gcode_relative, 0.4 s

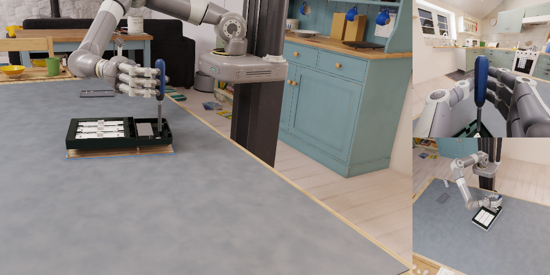R 475 352 221, -63 78 -3, 78 63 0, 21, tips 0 -24 176, 30 20 178, 0 20 178, -30 20 177. Base. Camera 809 1403 490, -40 -84 -37, -91 41 5

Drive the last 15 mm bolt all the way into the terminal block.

G91 G1 X0.2 Y0.2 Z16.3 A-0.7 B0.0 C0.0 S5.8
